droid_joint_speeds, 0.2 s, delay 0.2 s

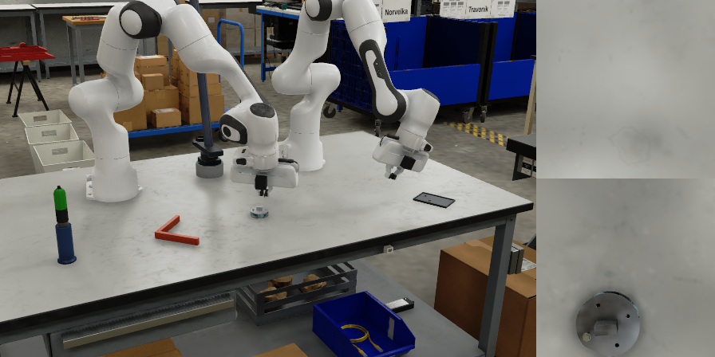R joints 26 24 16 129 15 34 -115, 437 5 81, -22 14 -97, 61 79 -3, 6. L joints 10 17 -22 137 34 46 -40, 503 429 93, -14 -34 -93, -3 94 -34, 11. Camera 1992 -767 749, -84 42 -34, 45 89 1

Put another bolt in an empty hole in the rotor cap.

[-0.16, 0.17, 0.09, -0.17, -0.11, 0.24, -0.64, 1.00, -0.11, 0.13, -0.05, -0.03, -0.25, -0.41, -0.53, 0.86]
